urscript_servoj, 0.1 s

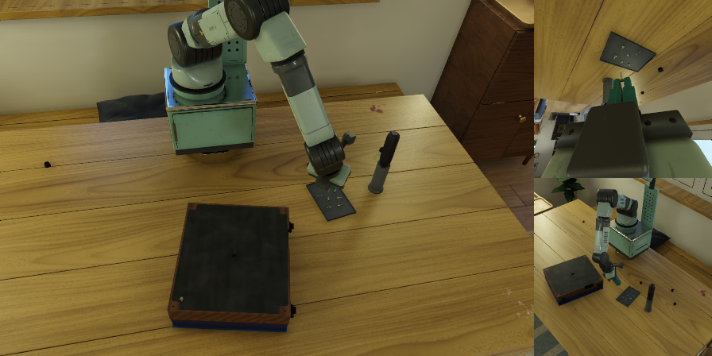R joints -21 48 11 101 27 43 49, 360 285 146, -33 33 -89, -67 -74 -3, 6. Camera 1063 -76 973, -66 17 -73, 20 98 5
servoj([-0.3672, 0.8375, 0.1935, 1.7632, 0.4794, 0.7495, 0.8472])
rq_move(238)

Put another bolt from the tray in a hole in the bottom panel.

servoj([-0.3253, 0.9206, 0.2233, 1.6236, 0.3653, 0.9825, 0.6913])
rq_move(255)
